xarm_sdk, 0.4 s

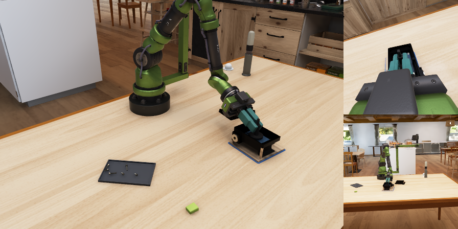R 455 78 78, 90 -17 -40, -18 -98 0, 13. Camera 875 -647 553, -66 58 -48, 66 75 0
arm.set_servo_cartesian([454.6, 78.4, 77.6, -179.7, -66.2, -10.8])
arm.set_gripper_position(114)

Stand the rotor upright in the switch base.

arm.set_servo_cartesian([454.7, 78.4, 75.7, -179.8, -65.9, -10.7])
arm.set_gripper_position(231)
